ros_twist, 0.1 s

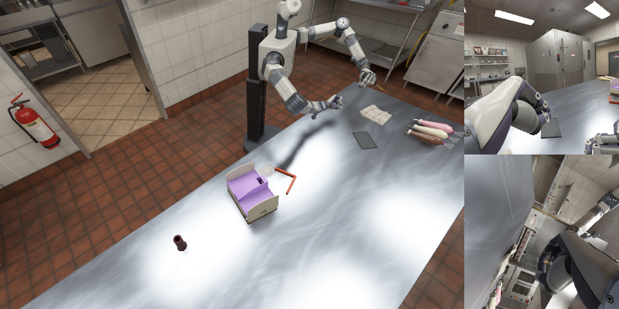R 544 -46 99, 93 30 -22, -28 96 9, 0, tips 17 39 106, 19 51 108, 7 44 70, -10 41 63, -21 40 56. L 610 16 231, -8 -82 -56, -61 48 -63, 0, tips 17 -32 122, 21 -40 122, 5 -34 118, -10 -39 75, -22 -37 73. Base. Camera 531 -1477 1075, -36 56 -75, 88 47 -7

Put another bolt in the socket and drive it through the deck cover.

right_twist: {linear: {x: -0.024, y: 0.025, z: 0.009}, angular: {x: -0.09, y: -0.14, z: 0.20}}
right_gripper: {position: 0.000}
right_thumb: {thumb_x: 0.000, thumb_y: 0.000, thumb_z: 0.000}
right_index: {index_x: 0.000, index_y: 0.000, index_z: 0.000}
right_middle: {middle_x: 0.000, middle_y: 0.000, middle_z: 0.000}
right_ring: {ring_x: 0.000, ring_y: 0.000, ring_z: 0.000}
right_little: {little_x: 0.000, little_y: 0.000, little_z: 0.000}
left_twist: {linear: {x: -0.010, y: -0.027, z: -0.017}, angular: {x: 0.13, y: -0.06, z: -0.13}}
left_gripper: {position: 0.000}
left_thumb: {thumb_x: 0.000, thumb_y: 0.000, thumb_z: 0.000}
left_index: {index_x: 0.000, index_y: 0.000, index_z: 0.000}
left_middle: {middle_x: 0.000, middle_y: 0.000, middle_z: 0.000}
left_ring: {ring_x: 0.000, ring_y: 0.000, ring_z: 0.000}
left_little: {little_x: 0.000, little_y: 0.000, little_z: 0.000}
cmd_vel: {linear: {x: 0.000, y: 0.000}, angular: {z: 0.00}}
